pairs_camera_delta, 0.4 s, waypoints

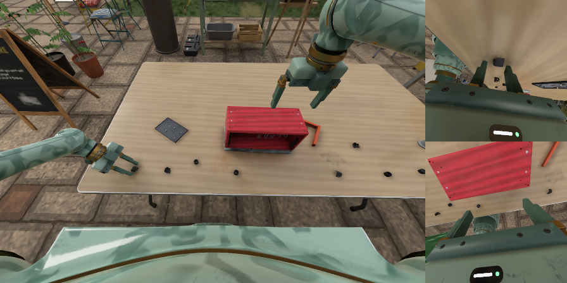R 242 -113 419, 0 54 84, 100 0 0, 110. L -339 112 597, 62 53 58, 21 -82 53, 38. Base. Head 0 57. Camera 584, 0 -54 -84

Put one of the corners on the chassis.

R: position x=+0 y=+0 z=+0 | L: position x=+5 y=-8 z=-15 rotation rx=+2.0 ry=-8.5 rz=+6.4 grip=+5
